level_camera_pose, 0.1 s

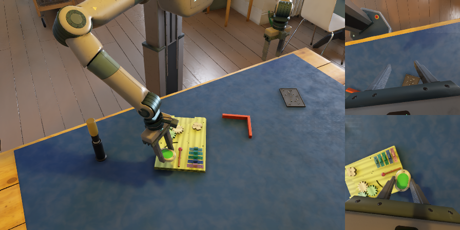R -28 885 697, 21 98 -2, -56 10 -82, 51. L 527 828 1311, 0 100 0, 90 0 43, 82. Base. Camera 1736, 0 69 72, 100 0 0
R493721424521598498444510418051 L632707578500600500590500543082 B500500500

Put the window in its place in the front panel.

R493725429507600500471502404041
